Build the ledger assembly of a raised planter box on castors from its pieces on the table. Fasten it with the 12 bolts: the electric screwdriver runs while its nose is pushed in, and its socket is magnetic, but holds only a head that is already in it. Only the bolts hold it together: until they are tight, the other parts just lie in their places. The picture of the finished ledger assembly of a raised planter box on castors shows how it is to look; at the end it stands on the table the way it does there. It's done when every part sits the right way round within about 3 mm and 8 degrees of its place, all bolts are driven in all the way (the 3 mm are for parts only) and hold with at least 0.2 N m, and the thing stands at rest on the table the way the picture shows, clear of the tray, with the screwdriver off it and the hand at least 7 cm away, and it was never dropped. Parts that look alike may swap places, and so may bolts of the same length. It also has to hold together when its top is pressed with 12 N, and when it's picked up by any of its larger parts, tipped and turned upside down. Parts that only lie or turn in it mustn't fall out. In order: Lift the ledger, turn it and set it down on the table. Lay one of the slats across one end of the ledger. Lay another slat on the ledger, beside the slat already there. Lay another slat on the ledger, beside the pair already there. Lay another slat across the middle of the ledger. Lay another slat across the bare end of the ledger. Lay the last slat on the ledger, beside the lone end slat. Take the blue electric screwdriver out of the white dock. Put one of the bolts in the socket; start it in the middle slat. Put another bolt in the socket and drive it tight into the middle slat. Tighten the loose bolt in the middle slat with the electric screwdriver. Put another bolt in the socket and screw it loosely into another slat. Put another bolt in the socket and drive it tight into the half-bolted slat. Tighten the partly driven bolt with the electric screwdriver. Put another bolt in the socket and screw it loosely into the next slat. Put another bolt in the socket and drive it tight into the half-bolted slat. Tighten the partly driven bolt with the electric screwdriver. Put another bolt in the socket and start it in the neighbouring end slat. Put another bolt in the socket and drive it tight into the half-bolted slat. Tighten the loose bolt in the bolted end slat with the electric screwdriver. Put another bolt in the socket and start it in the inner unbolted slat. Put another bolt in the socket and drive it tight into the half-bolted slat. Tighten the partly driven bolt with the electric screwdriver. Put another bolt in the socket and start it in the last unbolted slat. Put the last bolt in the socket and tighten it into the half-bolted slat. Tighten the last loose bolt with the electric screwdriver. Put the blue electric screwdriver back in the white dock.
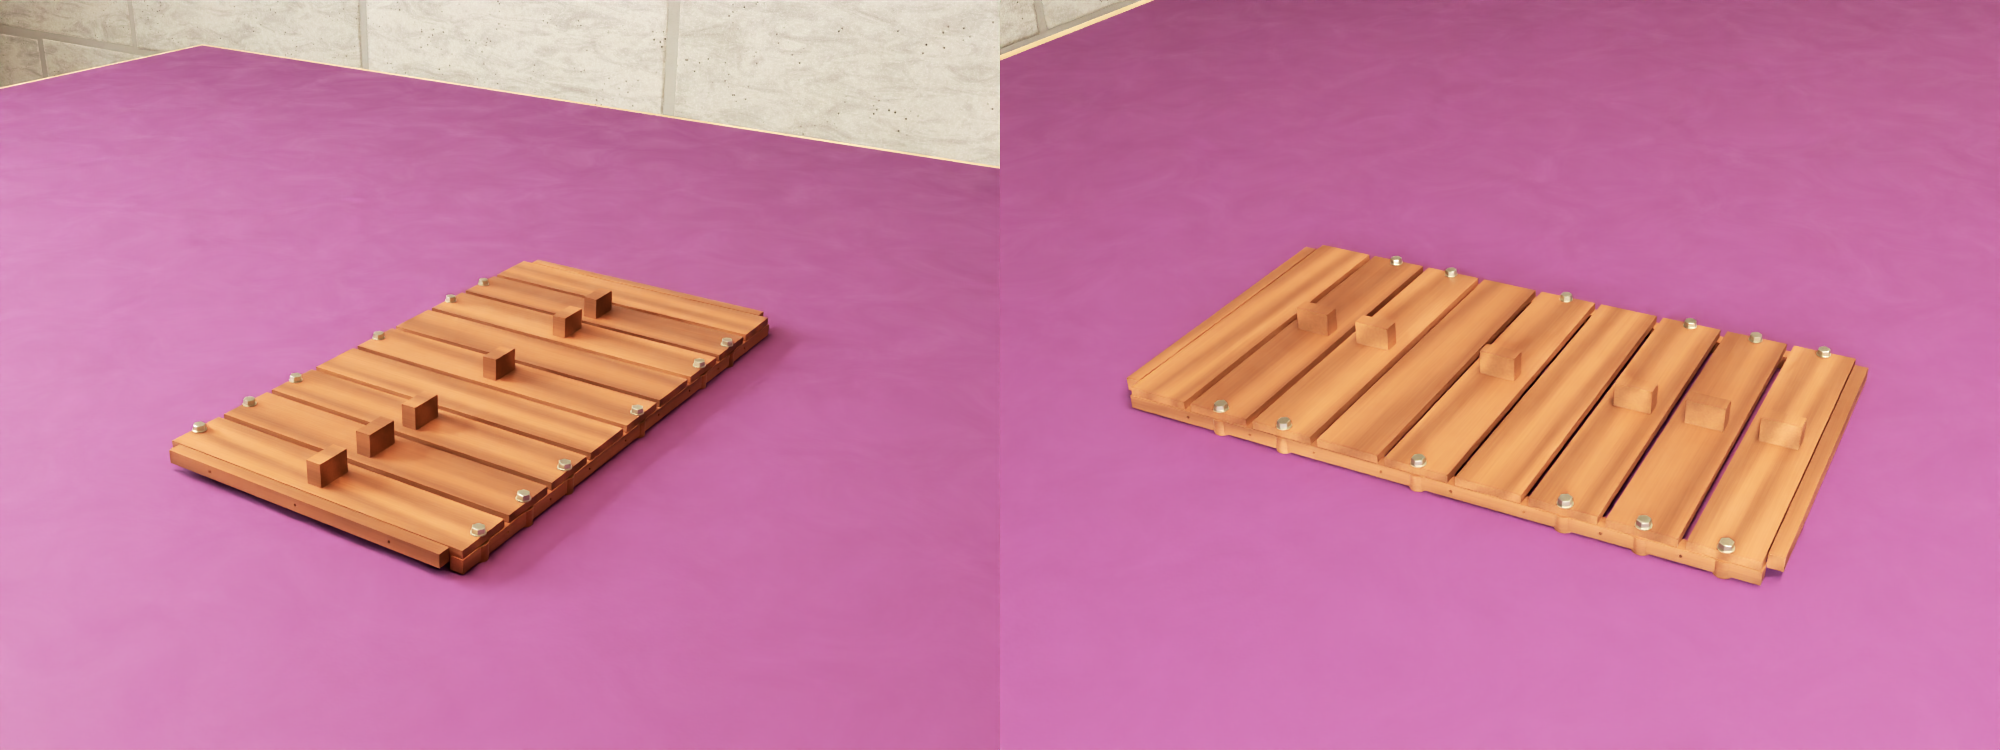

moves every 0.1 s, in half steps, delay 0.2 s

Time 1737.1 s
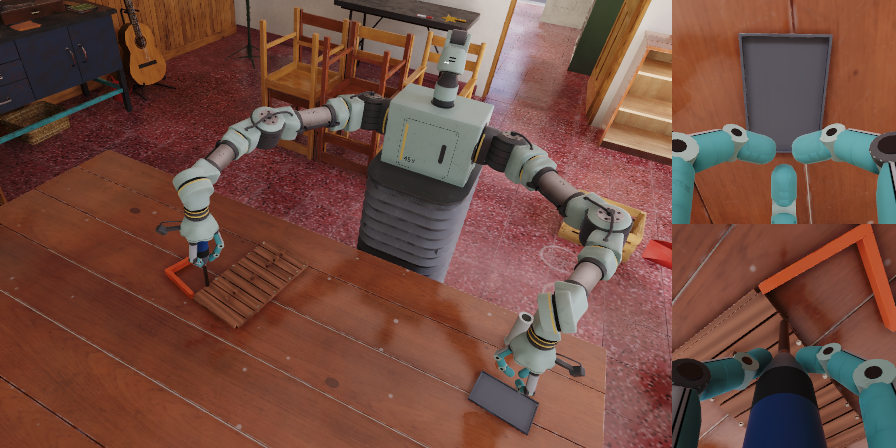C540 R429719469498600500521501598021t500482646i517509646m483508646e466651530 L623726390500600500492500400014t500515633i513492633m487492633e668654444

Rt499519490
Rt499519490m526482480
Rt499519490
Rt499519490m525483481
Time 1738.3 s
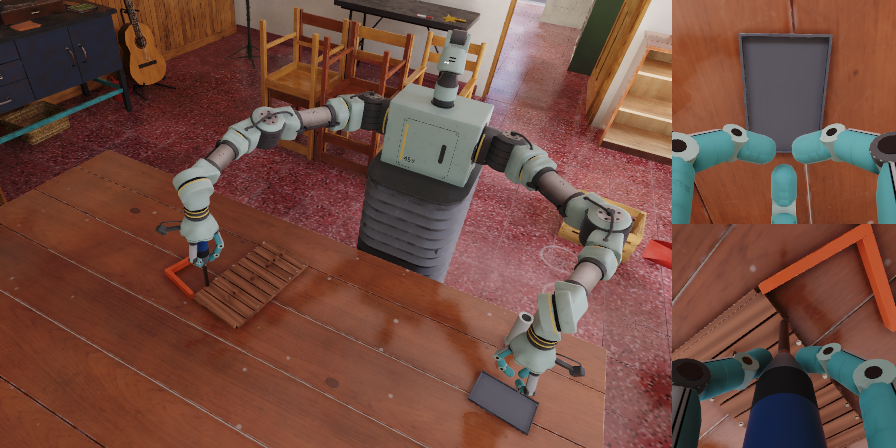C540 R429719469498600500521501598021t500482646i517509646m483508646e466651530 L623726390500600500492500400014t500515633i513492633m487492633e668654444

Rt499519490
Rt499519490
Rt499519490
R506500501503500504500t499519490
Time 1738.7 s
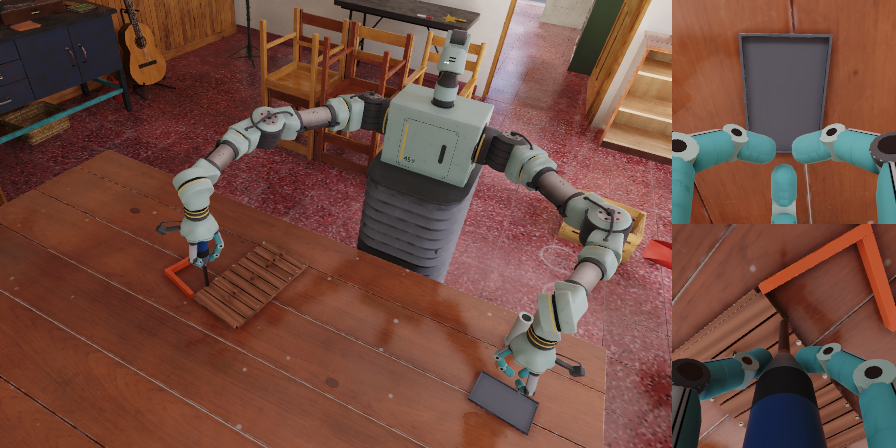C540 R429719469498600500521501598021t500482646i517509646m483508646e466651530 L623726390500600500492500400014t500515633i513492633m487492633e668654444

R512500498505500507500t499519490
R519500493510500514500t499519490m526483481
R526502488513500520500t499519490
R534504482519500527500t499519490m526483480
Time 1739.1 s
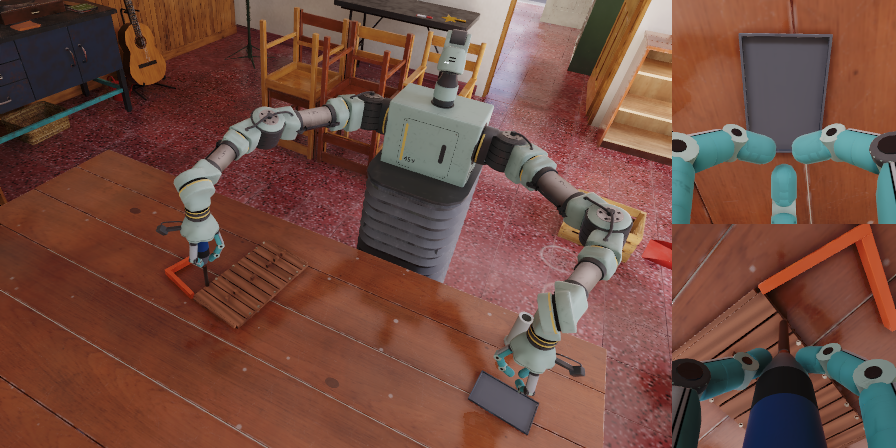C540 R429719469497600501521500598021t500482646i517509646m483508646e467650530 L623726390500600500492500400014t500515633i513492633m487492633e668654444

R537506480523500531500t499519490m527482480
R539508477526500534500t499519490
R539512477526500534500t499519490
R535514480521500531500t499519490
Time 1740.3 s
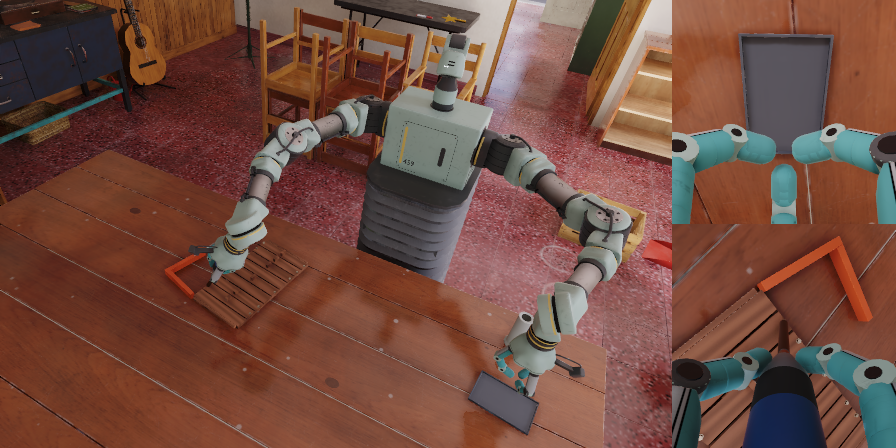C540 R440722461460588527524482595021t500482646i516509646m483507646e482651513 L623726390500600500492500400014t500515633i513492633m487492633e668654444

R503492504t499519490
Rt499519490
Rt499519490
Rt499519490
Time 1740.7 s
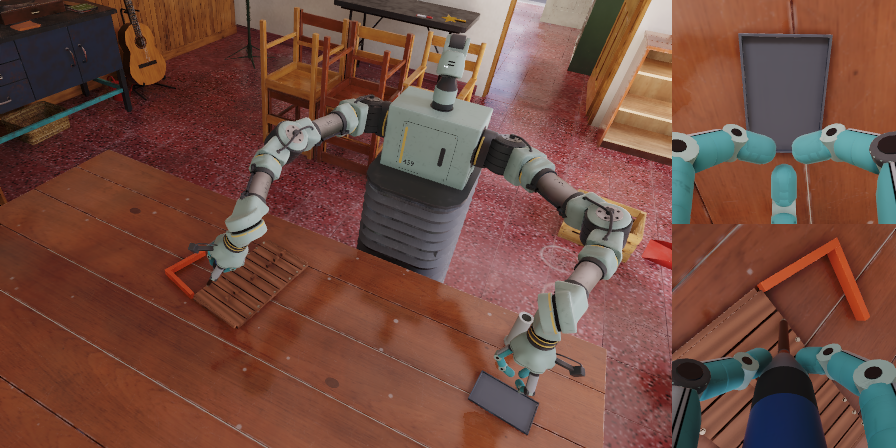C540 R440720461461588527524482595021t500482646i516509646m483507646e482650513 L623726390500600500492500400014t500515633i513492633m487492633e668653444

Rt499519490
Rt499519490
Rt499519490i471488480
Rt498519490
Rt498519490
Rt498519490m527485481
Rt498519490
Rt498519490
Rt498519490
Rt498519490
Rt498519490
Rt498519490
Rt498519490
Rt498519490
Rt498519490
Rt498519490i471487480
Rt498519490
Rt498519490
Rt498519490
Rt498519490
Rt498519490
Rt498519490
Rt498519490
Rt498519490
Rt498519490
Rt498519490
Rt498519490
Rt498519490
Rt498519490
Rt498519490
Rt498519490m527485481
Rt498519490
Rt498519490
Rt498519490
Rt498519490
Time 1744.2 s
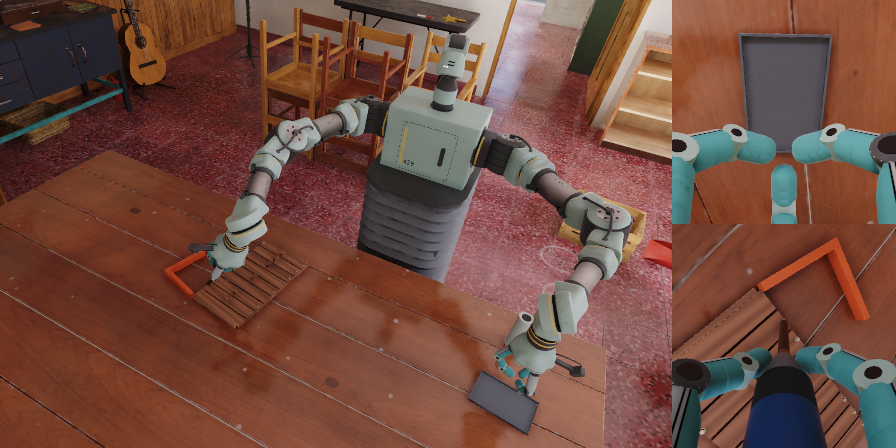C540 R440720461460588527524482595021t500482646i516509646m483508646e482650513 L623726390500600500492500400014t500515633i513492633m487492633e668653444

Rt498519490
Rt498519490
Rt498519490
Rt498519490
Rt498519490
Rt498519490m527486481
Rt498519490
Rt498519490
Rt498519490
Rt498519490i472487481
Rt498519490
Rt498519489i472487480m528485480
Rt498519489
Rt498519489
Rt498519490
R501490504t498519490
R501482504t498519490m527485481
R506472501499500496500t498519490
R512464498497500494500t498519489e504498497
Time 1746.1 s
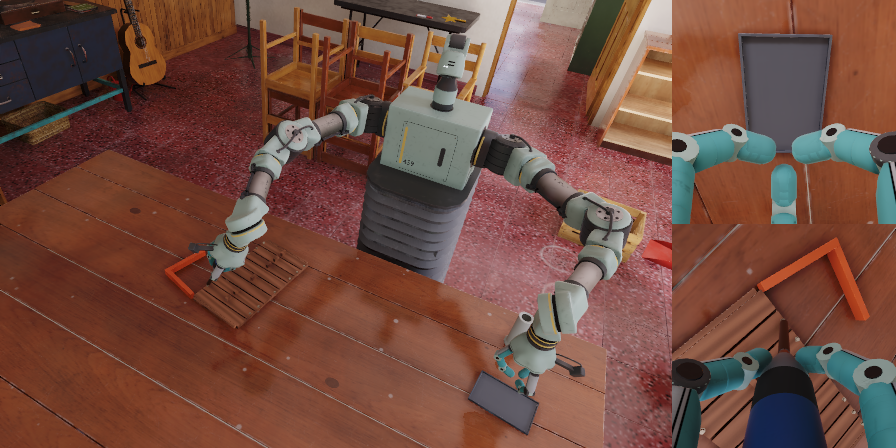C540 R440720461461588527524482595021t500482646i517509646m484508646e482650513 L623726390500600500492500400014t500515633i513492633m487492633e668653444

R525462490492500487500t498519489m528485480
R535464480485500482500t498519490
R548472470479500473500t498519490
R557480462476502467500t498519490m527485481
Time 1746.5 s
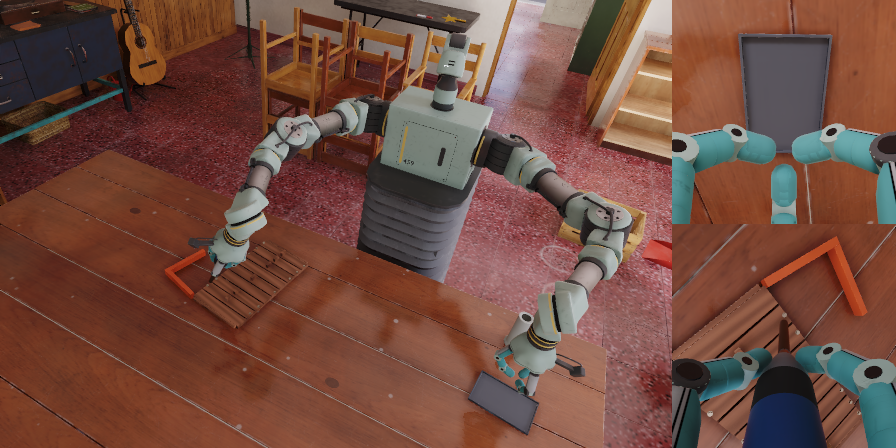C540 R443715459465590524524483596021t500482646i517509646m484508646e481648513 L623726390500600500492500400014t500515633i513492633m487492633e668653444

R562488459476502465500t498519490
R564494459474500466500t498519489m528485480
R559500464476500467500t498519490
R548504472479500473500t498519489
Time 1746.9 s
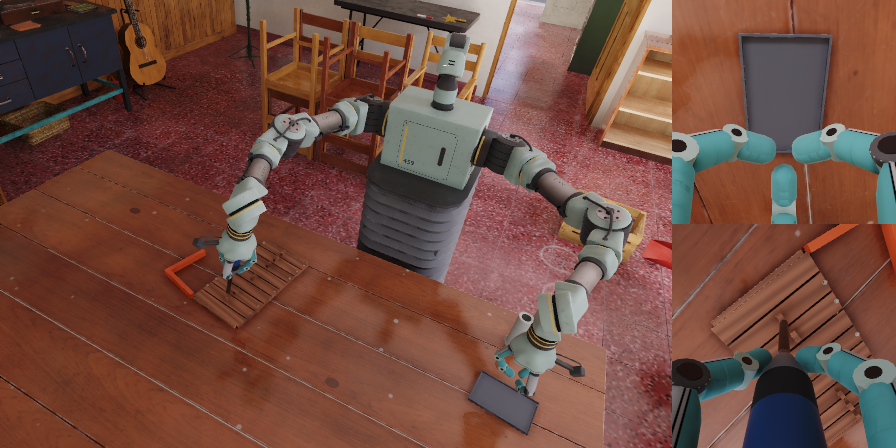C540 R453712452482598512522492597021t500482646i517509646m483508646e481647514 L623726390500600500492500400014t500515633i513492633m487492633e668653444

R536514482487500480500t498519490
R521518491490500487500t498519490
R510520498t498519489
R504514501t498519489
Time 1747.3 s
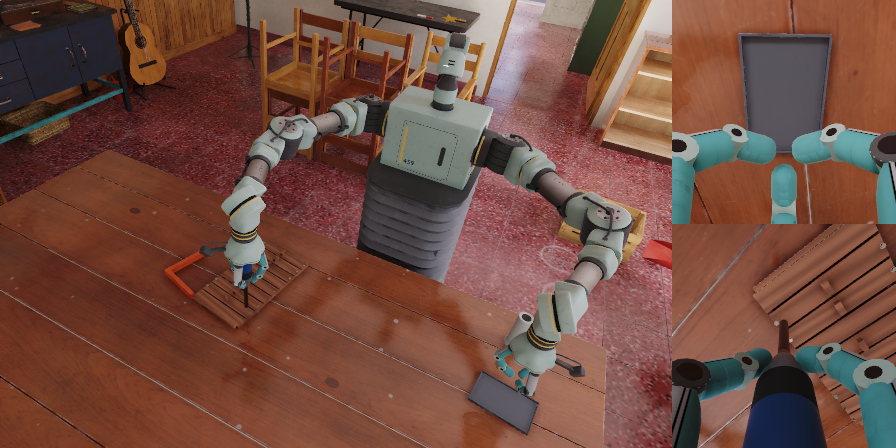C540 R461714446497600501521499598021t500482646i517509646m484508646e480649515 L623726390500600500492500400014t500515633i513492633m487492633e668653444

R503508506t498519489
Rt498519490
Rt498519490
Rt498519490
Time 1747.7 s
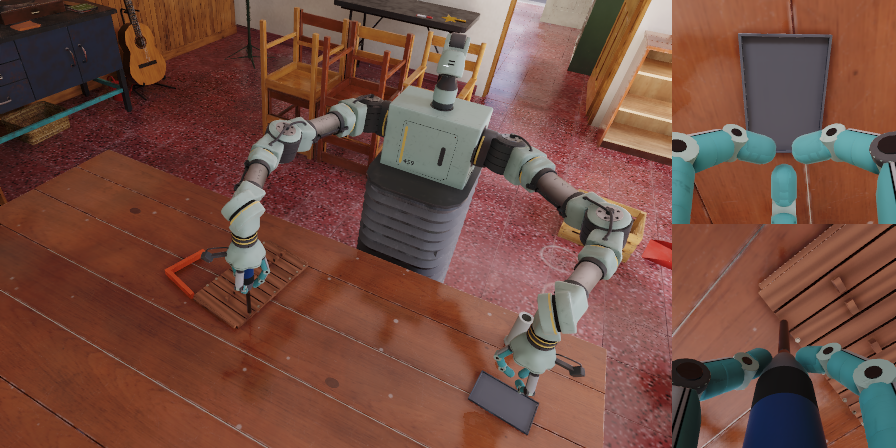C540 R462717445499600500521501598021t500482646i517509646m484508646e479651515 L623726390500600500492500400014t500515633i513492633m487492633e668653444

Rt498519490
R501496504t498519489
Rt498519489
Rt498519490
Rt498519490
Rt498519490
Rt498519489
Rt498519489
Rt498519490
Rt498519490
Rt498519490
Rt498519489
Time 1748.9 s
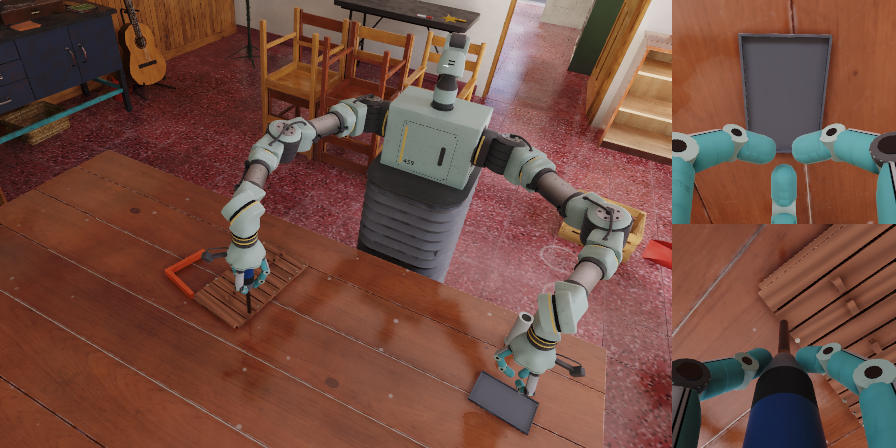C540 R462717445499600500521501598021t500482646i517509646m484508646e479652515 L623726390500600500492500400014t500515633i513492633m487492633e668653444

Rt498519489
Rt498519490
Rt498519490
Rt498519490
Rt498519490
Rt498519490
Rt498519490
Rt498519489
Rt498519489
Rt498519490
Rt498519490
Rt498519490
Rt498519490
Rt498519490i471487480
Rt498519490
Rt498519489
Rt498519489m527485480
Rt498519490
Rt498519490
Rt498519490
Rt498519490m528485480
Rt498519490
Rt498519490
Rt498519489
Rt498519489
Rt498519490
Rt498519490
Rt498519490
Rt498519490
Rt498519490
Rt498519490
Rt498519489
Rt498519489
Rt498519490
Rt498519490
Rt498519490
Rt498519490
Rt498519490
Rt498519490
Rt498519490
Rt498519490
Rt498519490
Rt498519490
Rt498519490
Rt498519490
Rt498519490
Rt498519490
Rt498519490
Rt498519490
Rt498519490
Rt498519490
Rt498519490
Rt498519490
Rt498519490
Rt498519490
Rt498519490
Rt498519490
Rt498519490
Rt498519490
Rt498519490
Rt498519490
Rt498519490
Rt498519490
Rt498519490
Rt498519490
Rt498519490
Rt498519490
Rt498519490
Rt498519490
Rt498519490i471486480
Rt498519490
Rt498519490
Rt498519490
Rt498519490
Rt498519490
Rt498519490
Rt498519490
Rt498519490
Rt498519490
Rt498519490
R503498504t498519490
R503500504t498519490
R505502503t498519490
R503504504t498519490
R503506506t498519490
R501506506t498519490
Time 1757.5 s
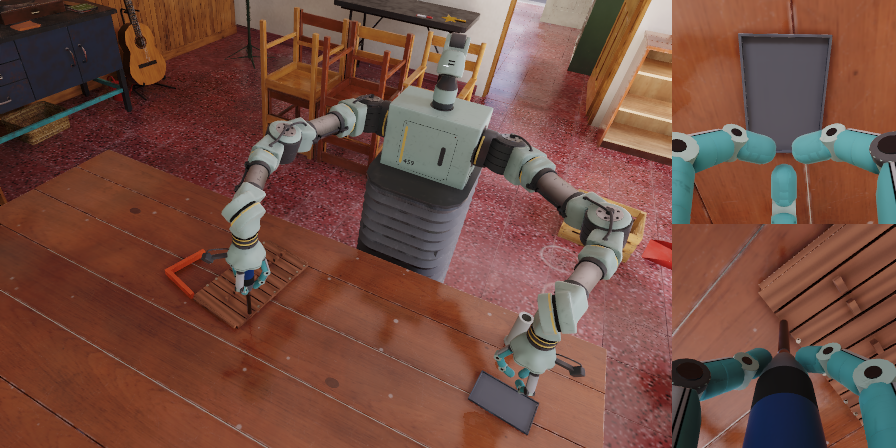C540 R462718445499600500521501598021t500482646i517508646m484508646e479652515 L623726390500600500492500400014t500515633i513492633m487492633e668653444

R501506506t498519490
Rt498519490
Rt498519490
R501504504t498519490
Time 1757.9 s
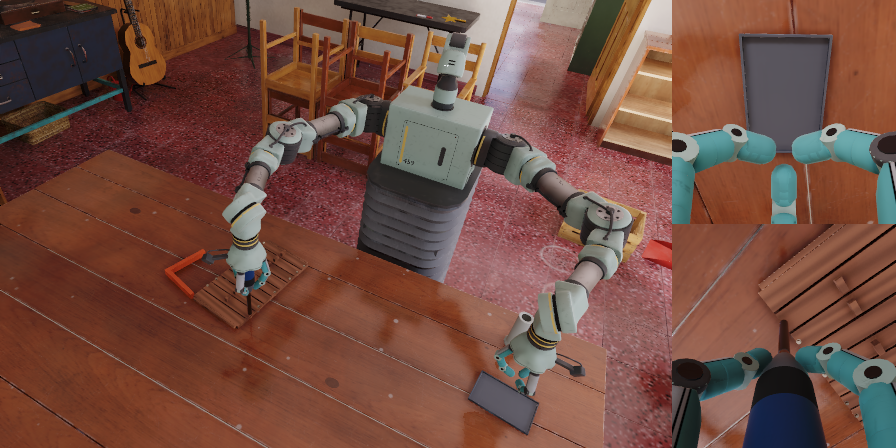C540 R462719445499600499521501598021t500482646i517509646m484508646e479653515 L623726390500600500492500400014t500515633i513492633m487492633e668653444

Rt498519490
Rt498519490
Rt498519490
Rt498519490
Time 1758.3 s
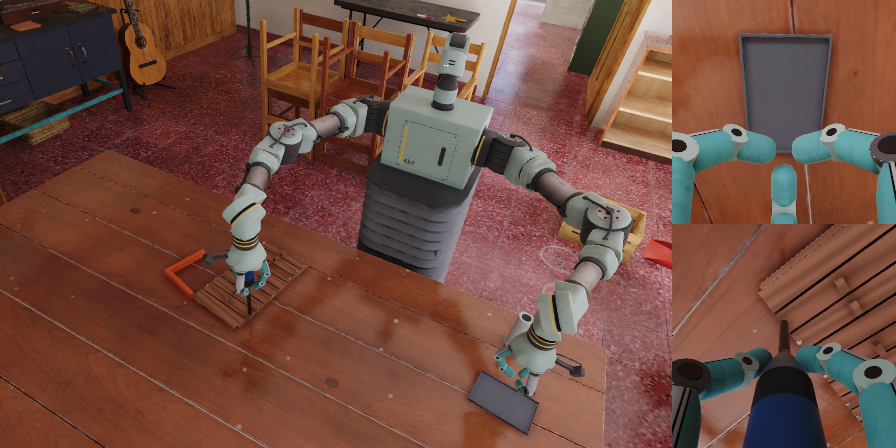C540 R462719445499600500521501598021t500482646i517509646m484508646e479653515 L623726390500600500492500400014t500515633i513492633m487492633e667653444

R501506506t498519490
R501508506t498519490
Rt498519490
R501508504t498519490i471487480
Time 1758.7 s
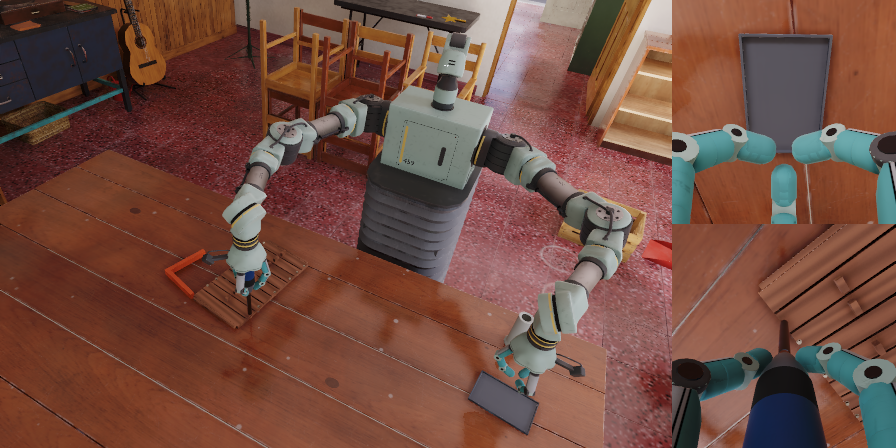C540 R462719445498600500521501598021t500482646i517509646m484508646e479653515 L623726390500600500492500400014t500515633i513492633m487492633e667653444

Rt498519490
R501508504t498519490
Rt498519490
R501508506t498519490
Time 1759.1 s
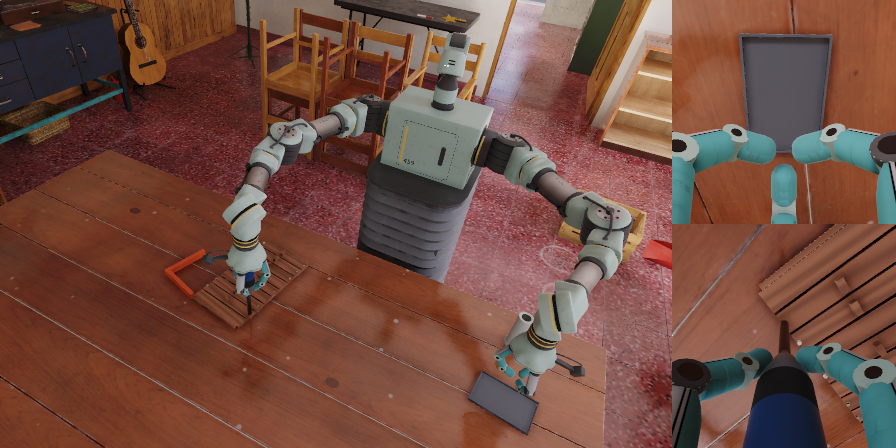C540 R462719445498600500521501598021t500482646i517509646m484508646e479653515 L623726390500600500492500400014t500515633i513492633m487492633e667653444

Rt498519490
Rt498519490
Rt498519490
Rt498519490
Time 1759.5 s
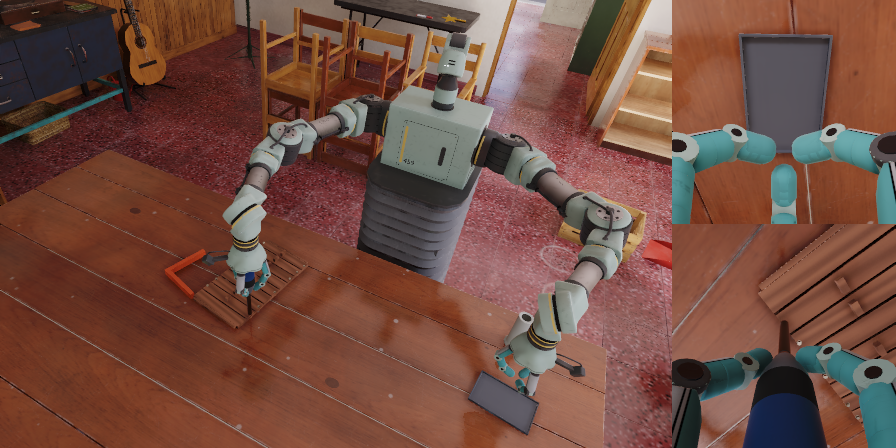C540 R462720445498600500521501598021t500482646i517509646m484508646e479653515 L623726390500600500492500400014t500515633i513492633m487492633e667653444

R501508506t498519490
Rt498519490
Rt498519490
Rt498519490
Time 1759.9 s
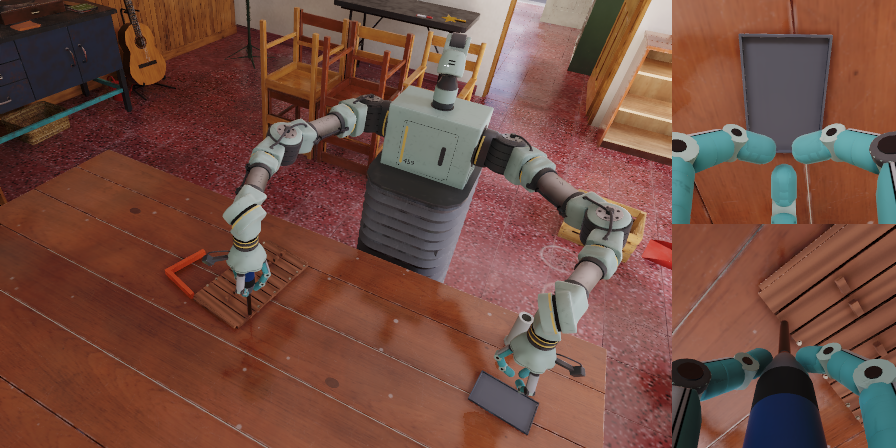C540 R462720445498600500521501598021t500482646i517509646m484508646e479653515 L623726390500600500492500400014t500515633i513492633m487492633e667653444

Rt498519490
R501508506t498519490
Rt498519490
Rt498519490
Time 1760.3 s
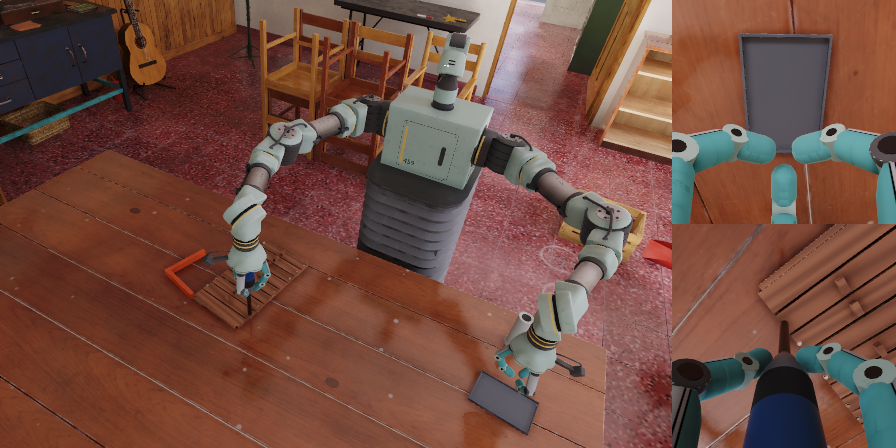C540 R462720445498600499521501598021t500482646i517509646m484508646e479653515 L623726390500600500492500400014t500515633i513492633m487492633e667653444

Rt498519490
Rt498519490
Rt498519490
R501504506t498519490
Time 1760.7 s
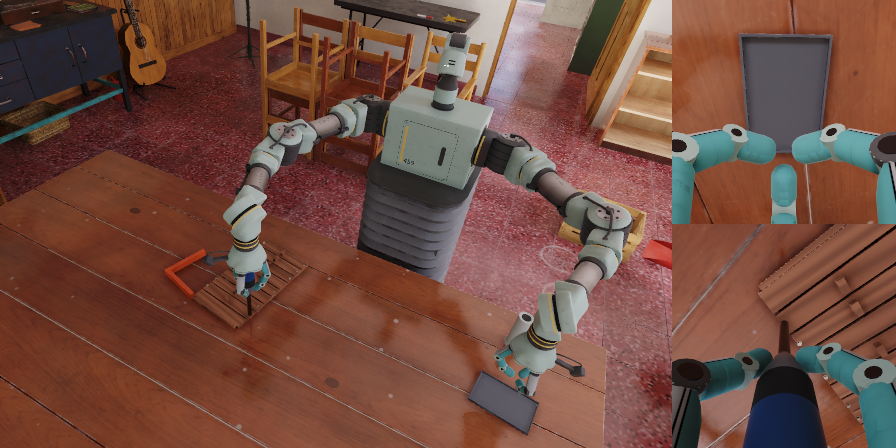C540 R462720445498600499521501598021t500482646i517509646m484508646e479653515 L623726390500600500492500400014t500515633i513492633m487492633e667653444

R499502506t499519490m526481479
R499498506t499519490i469489480
R499496506t499519489m526483480
R501496504t499519490m525483481
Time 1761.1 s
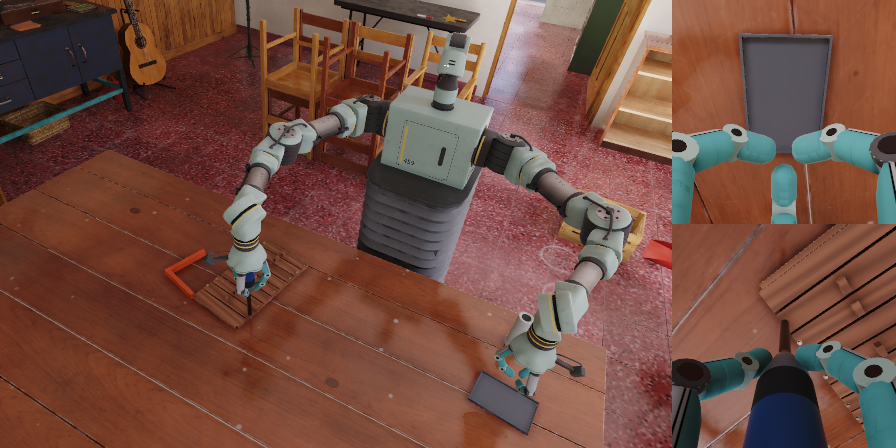C540 R462720445499600499521501598021t500482646i518508646m485509646e479653515 L623726390500600500492500400014t500515633i513492633m487492633e667653444

Rt499519490
Rt499519490
R501498506t499519490m526483480
Rt499519489
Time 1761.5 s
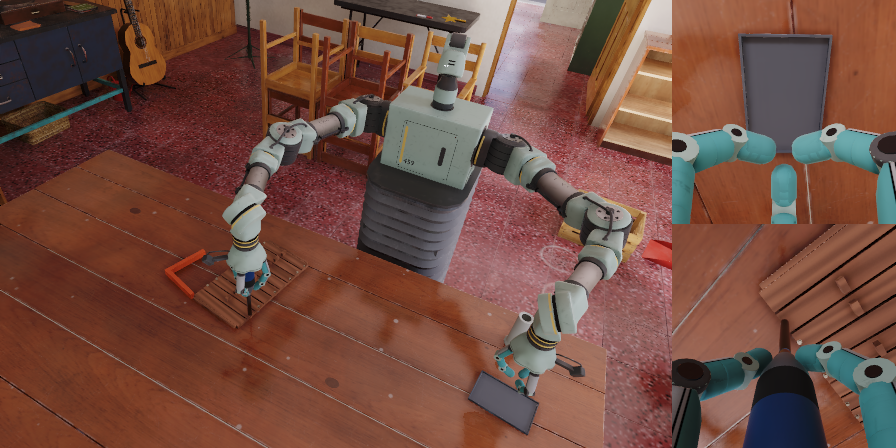C540 R462719445499600500521501598021t500482646i518508646m484509646e479653515 L623726390500600500492500400014t500515633i513492633m487492633e668653444

Rt499519489
Rt499519490i469489480m525483481
Rt499519490
Rt499519490
Rt499519489m526482480
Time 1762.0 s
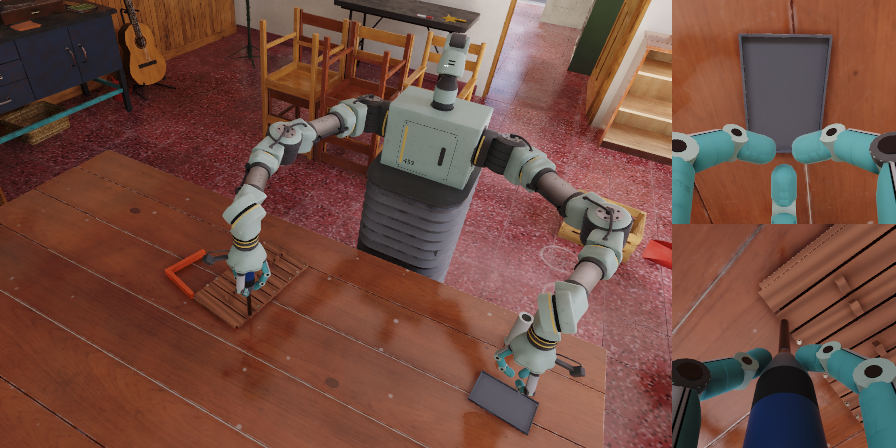C540 R462719445499600500521501598021t500482646i518508646m484509646e479653515 L623726390500600500492500400014t500515633i513492633m487492633e668653444

Rt499519489
Rt499519490m525483481
Rt499519490i469490480
Rt499519490m525482481
Rt499519489
Rt499519490
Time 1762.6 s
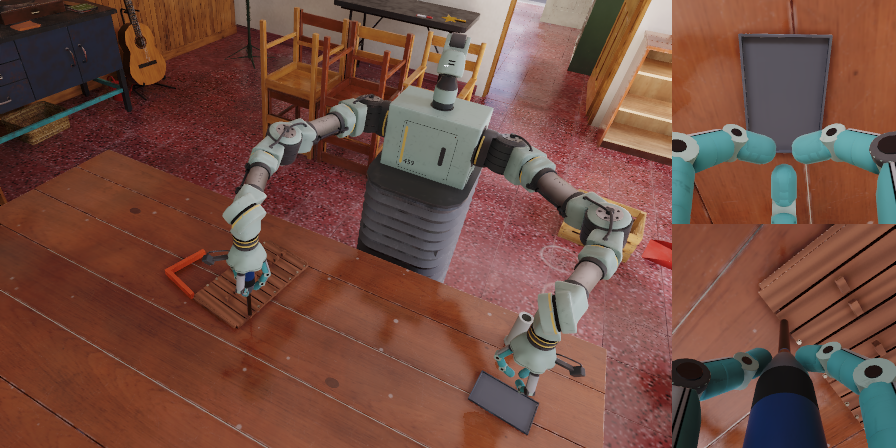C540 R462719445499600500521501598021t500482646i517508646m484508646e479653515 L623726390500600500492500400014t500515633i513492633m487492633e668653444

Rt499519490
Rt499519490
Rt499519490
Rt499519490
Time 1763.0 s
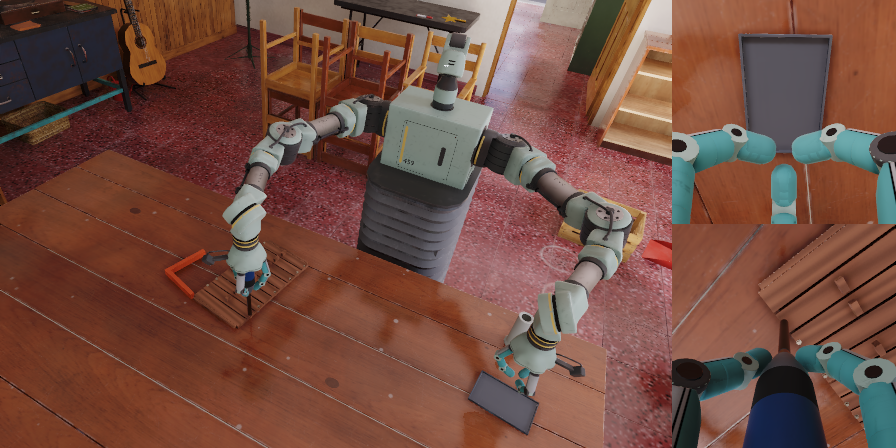C540 R462719445499600500521501598021t500482646i517508646m484508646e479653515 L623726390500600500492500400014t500515633i513492633m487492633e668653444

Rt499519490
Rt499519490
Rt499519490
Rt499519490
Rt499519490
Rt499519490
Rt499519490
Rt499519490
Rt499519490
Rt499519490
Rt499519490
Rt499519490
Rt499519490
Rt499519490
Rt499519490
Rt499519490i469490480
Rt499519490
Rt499519490
Rt499519490m525482481
Rt499519490
Rt499519490
Rt499519490
Rt499519490
Rt499519490
Rt499519490
Rt499519490
Rt499519490
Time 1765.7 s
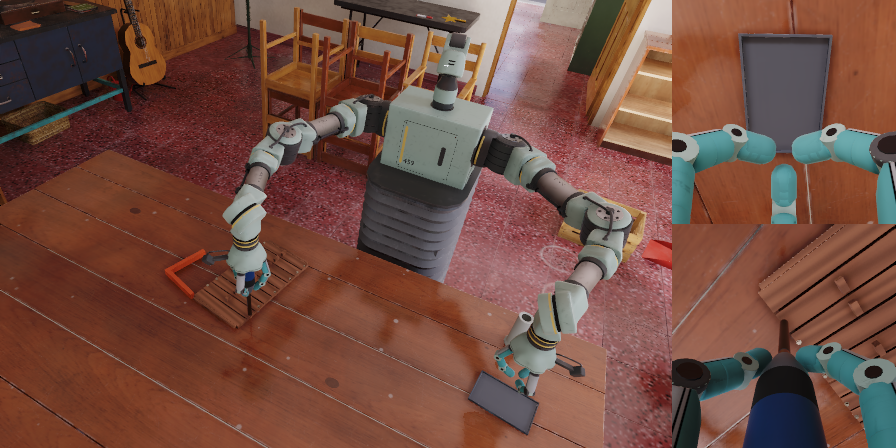C540 R462719445498600500521501598021t500482646i517509646m484508646e479653515 L623726390500600500492500400014t500515633i513492633m487492633e668653444

Rt499519490
Rt499519490
Rt499519490
Rt499519490
Rt499519490
Rt499519490
Rt499519490
Rt499519490
Rt499519490
Rt499519490
Rt499519490
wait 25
Ri468490479
hold
Rm524482481
hold
hold
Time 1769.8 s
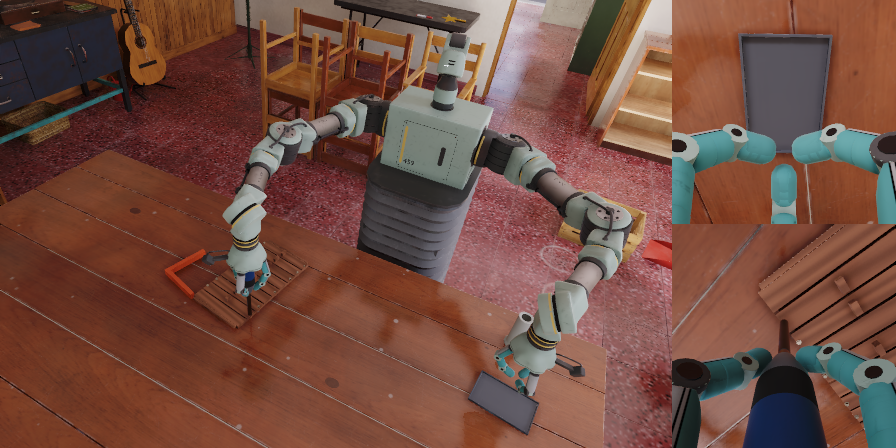C540 R462719445498600500521501598021t500482646i517509646m484508646e479653515 L623726390500600500492500400014t500515633i513492633m487492633e668653444

Rm525482480
Rm526482480
hold
Rt499519489
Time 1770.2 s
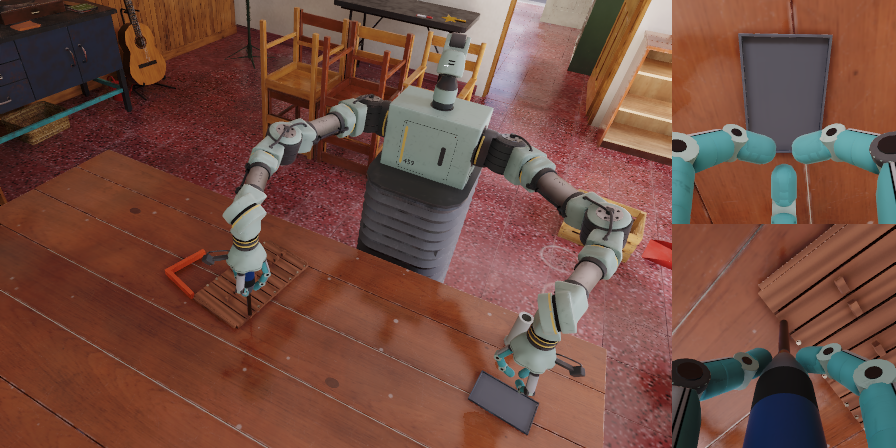C540 R462719445498600500521501598021t500482646i517509646m483507646e479653515 L623726390500600500492500400014t500515633i513492633m487492633e668653444

hold
hold
Ri469489479
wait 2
R501498506
R497498507497500496500
R492498511494500491500
R485498517489500484500
R477500522484500478500t499519490m526483481
R472502527479500471500m526483480
R466504530476500467500
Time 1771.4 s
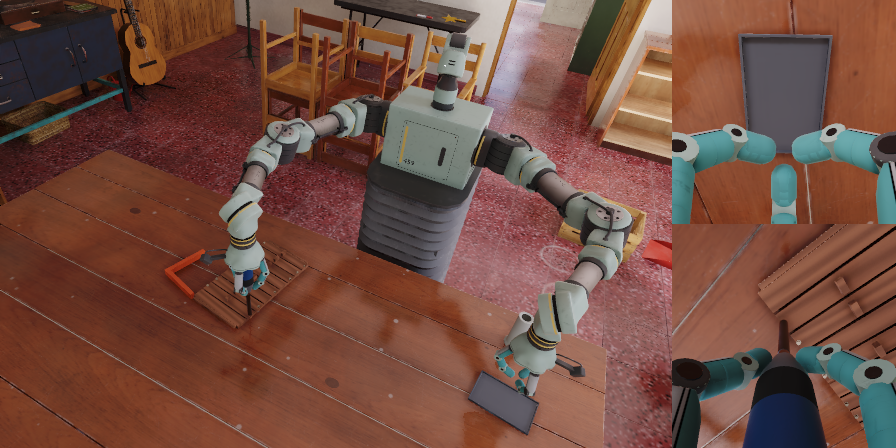C540 R461719446502600497521502598021t500481646i517509646m483507646e477653517 L623726390500600500492500400014t500515633i513492633m487492633e668653444

R465506532474500466500
R466508530474500466500
R470508527477500469500t499520489
R475506522482500475500t499520489i469488479m526483481
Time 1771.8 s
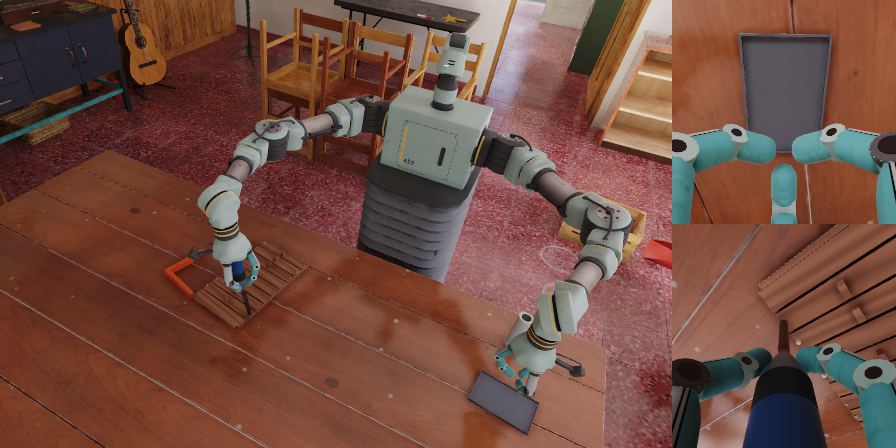C540 R456720449520597485522511597021t500481646i516509646m483507646e469657526 L623726390500600500492500400014t500515633i513492633m487492633e668653444

R483502517487502482500t499519489m525484481
R490494512492502489500t499519489
R495488509t499519489m527484480
R499482508t499519490
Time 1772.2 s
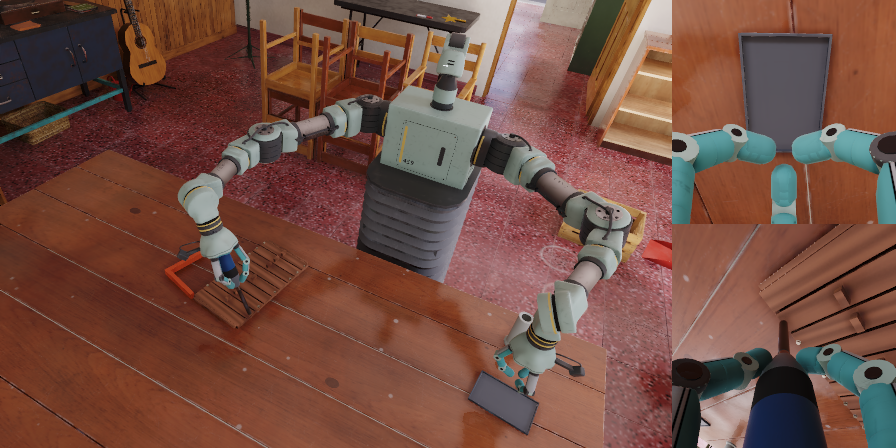C540 R451722453535590473525518595021t500482646i516509646m483507646e466663531 L623726390500600500492500400014t500515633i513492633m487492633e668653444

R499480508t499519490i470487479
Rt499519489
R501488506t499519489
Rt499519489
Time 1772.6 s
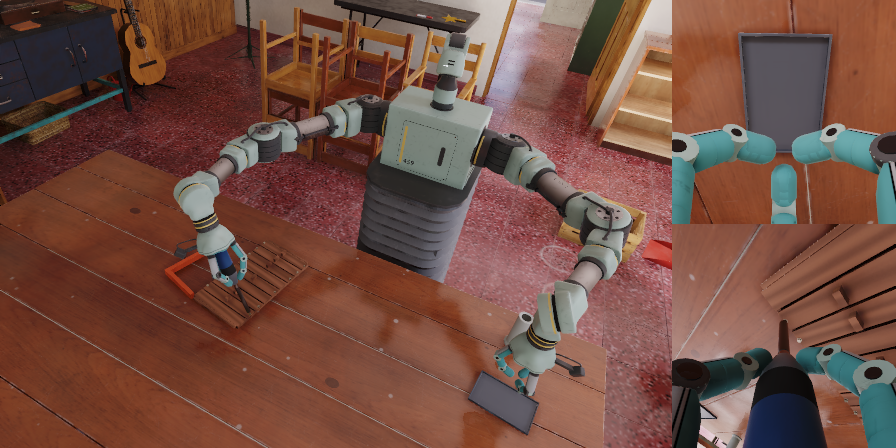C540 R450720453537589472526520595021t500482646i516509646m483507646e465662532 L623726390500600500492500400014t500515633i513492633m487492633e668653444

Rt499519490
Rt499519490
Rt499519490
Rt499519489
Rt499519489
Rt499519490
Rt499519490i470486479m528485480
Rt499519490
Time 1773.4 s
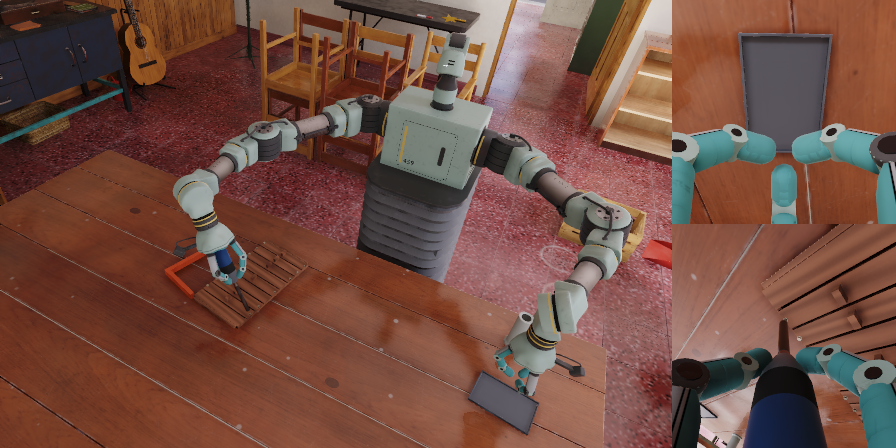C540 R450719453537589472526519595021t500482645i516509646m483507646e465662532 L623726390500600500492500400014t500515633i513492633m487492633e668653444

Rt499519489
Rt499519489
Rt499519490i470486479
Rt499519490
Rt499519490
Rt499519490
Rt499519489
Rt499519489
Rt499519490
Rt499519490
Rt499519490
Rt499519489
Rt499519489
Rt499519490
Rt499519490i471486479m528485480
Rt499519490
Rt499519490
Rt499519489
Rt499519489
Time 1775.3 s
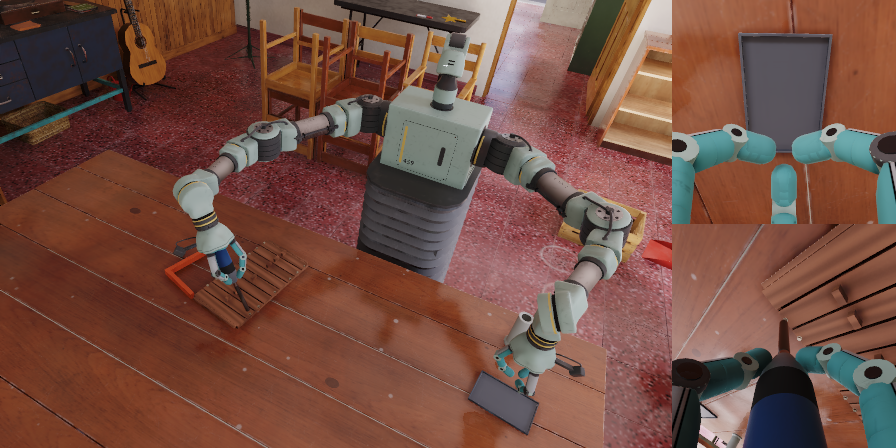C540 R450719453537589472526519595021t500482646i517509646m483508646e465662532 L623726390500600500492500400014t500515633i513492633m487492633e668653444

Rt499519490
Rt499519490
Rt499519490
Rt499519490i471485479
Rt499519489
Rt499519489
Rt499520489
Rt499520490
Rt499519490
Rt499519489
Rt499520489
Rt499520489
Rt499520489
Rt499520489
Rt499520489
Rt499520489
Rt499520489
Rt499520489
Rt499520489
Rt499520489
Rt499520489m528486480
Rt499520489
Rt499519489
Rt499519489
Rt499519489
Rt499519490m528485480
Rt499519490
Rt499519490
Rt499519490
Rt499519490
Rt499519490
Rt499519489
Rt499519489
Rt499519490
Rt499519490
Rt499519490
Rt499519490
Rt499519490
Rt499519490
Rt499519490
Rt499519490
Rt499519489
Rt499519489
Rt499519490
Rt499519490
Rt499519490
Rt499519490
Rt499519490
Rt499519490
Rt499519490
Rt499519490
Rt499519490
Rt499519490
Rt499519490
Rt499519490
Rt499519490
Rt499519490
Rt499519490
Rt499519490
Rt499519490
Rt499519490
Rt499519490
Rt499519490
Rt499519490
Rt499519490
Rt499519490
Rt499519490
Rt499519490
Rt499519490
Rt499519490
Rt499519490
Rt499519490
Rt499519490
Rt499519490
Rt499519490
Rt499519490
Rt499519490
Rt499519490
Rt499519490
Rt499519490
Rt499519490
Rt499519490
Rt499519490
Rt499519490
Rt499519490
Rt499519490
Rt499519490
Rt499519490
Rt499519490
Rt499519490
Rt499519490
Rt499519490
Rt499519490
Rt499519490
Rt499519490
Rt499519490
Rt499519490
Rt499519490
Rt499519490
Rt499519490
Rt499519490
Rt499519490
Rt499519490 L501496504
Rt499519490 L500494512
Rt499519490 L500490524
Rt499519490 L499484541
Rt499519490 L497478555
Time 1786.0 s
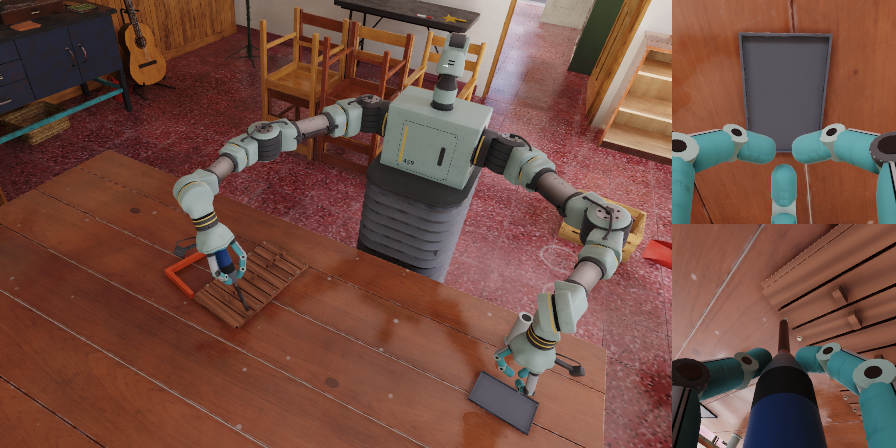C540 R450719453537589472526519595021t500481646i517509646m483508646e465662532 L622726390500600500492500400014t500515633i513492633m487492633e668653444

R503492506t499519490m528486480 L496472572
R503488506t499519490 L495468582
R503476506t499519490 L496466586
R507464505t499519490 L496468588502500500500
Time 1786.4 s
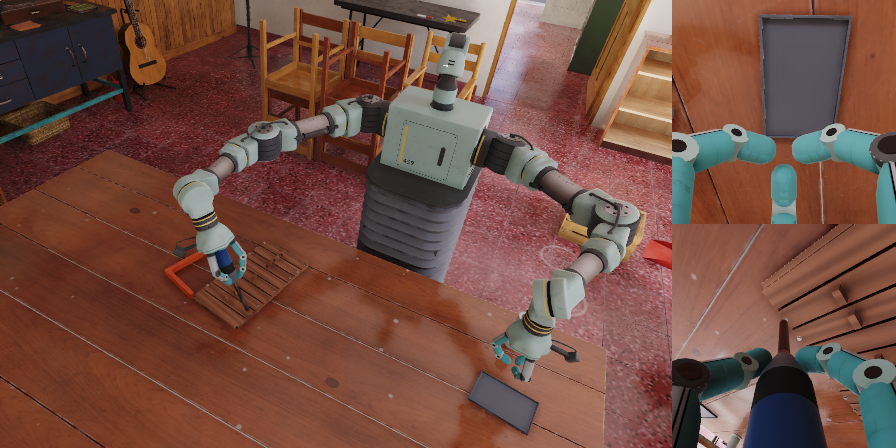C540 R450719453537589472526519595021t500482646i517509646m483508646e465662532 L622723398500600499492499400014t500515633i513492633m487492633e674651446

R519450505500498502500t499519490 L494468588
R537444504501498504500t499519490 L494468588
R561446504503496508500t499519490 L494468586
R584450502504494510500t499519490 L496470586
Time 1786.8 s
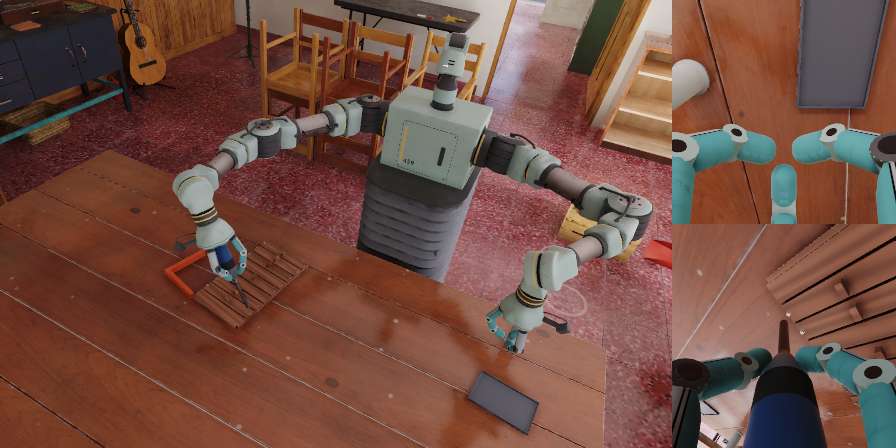C540 R451715454537589472525519595021t500482646i517509646m483508646e464659533 L621718413500600500492500400014t500515633i513492633m487492633e681649450

R604460503506492513500t499519490 L497472578
R618466501506492513500t499519490 L499476567
R624470502507492515500t499519490 L500482549
R626470504507492515500t499519490 L499486533
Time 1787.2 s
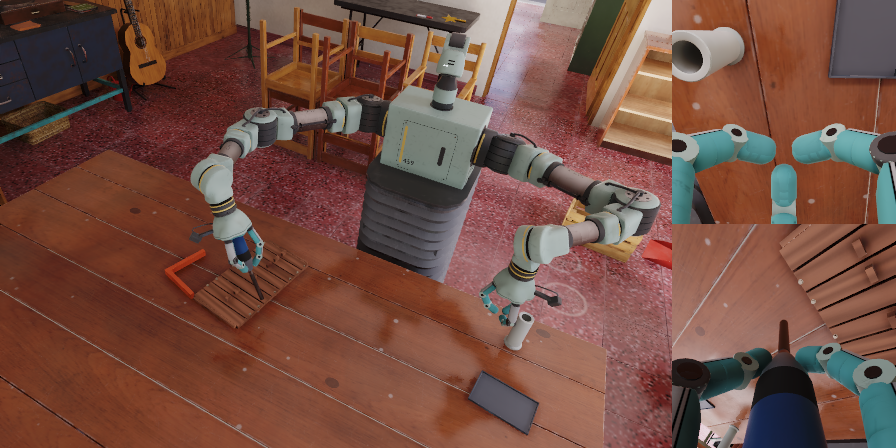C540 R463707454533591475521519596021t500482646i517509646m483508646e462654538 L620713427500600500492500400014t500515633i513492633m487492633e686647453

R626470504507492515500t499519490 L501492518
R624470504508492513500t499519490
R624472504508492513500t499519490
R624472504508492513500t499519490
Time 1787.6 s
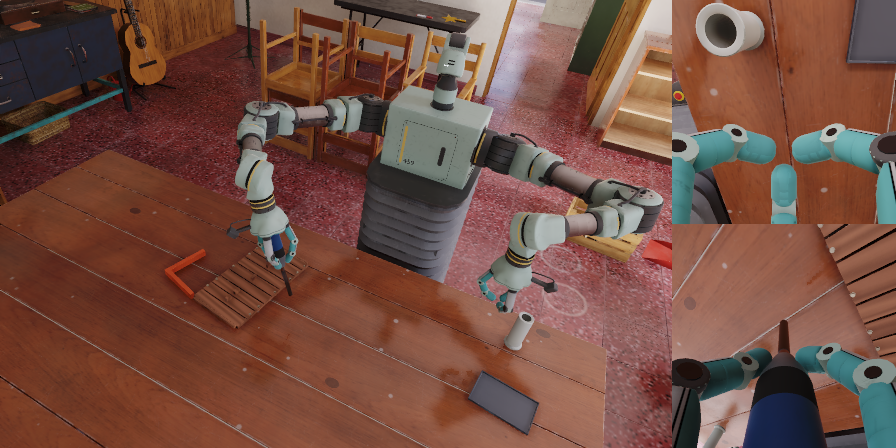C540 R484703454525595480515516597021t500482646i517509646m483508646e463648537 L620710434500600500492500400014t500515633i513492633m487492633e687647454

R624472504509492515500t499519490
R624472502508492513500t499519490
R622470502508492513500t499519490
R622472500508490513500t499519490
